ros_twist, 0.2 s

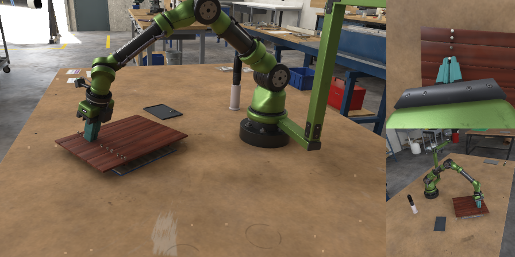R 562 -5 53, 26 -22 -94, -65 -76 0, 6. Camera 472 911 459, -22 -89 -40, -97 23 2

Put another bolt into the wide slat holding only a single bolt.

twist: {linear: {x: 0.000, y: 0.000, z: 0.000}, angular: {x: 0.01, y: 0.00, z: 0.00}}
gripper: {position: 0.020}
